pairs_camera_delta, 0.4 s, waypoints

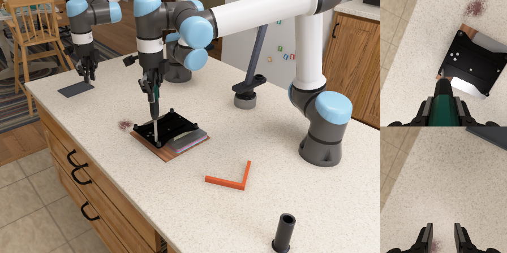R -412 -205 1332, -1 82 57, 34 -53 78, 30. L -118 -108 1049, 0 82 57, 39 -52 76, 28. Camera 761, 1 -82 -57

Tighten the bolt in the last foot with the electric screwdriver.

L: position x=+2 y=+2 z=-1 grip=-28
